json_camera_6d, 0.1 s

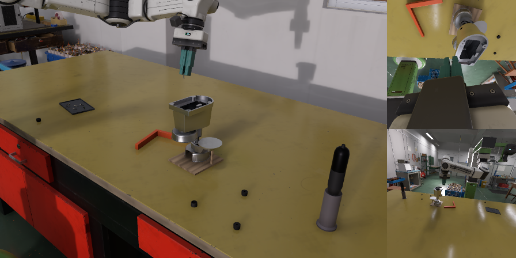R -24 -175 1119, -16 98 12, 92 19 -36, 6. Base. Camera 1346, 2 -90 -43
{"arm": {"position": [-0.024, -0.175, 1.119], "rotation": [0.371, -0.054, 0.927, 0.915, 0.189, -0.355], "gripper": 0.006}, "base": [0.000, 0.000, 0.000]}

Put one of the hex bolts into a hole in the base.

{"arm": {"position": [-0.017, -0.143, 1.082], "rotation": [0.356, 0.038, 0.934, 0.915, 0.187, -0.357], "gripper": 0.000}, "base": [0.000, 0.000, 0.000]}
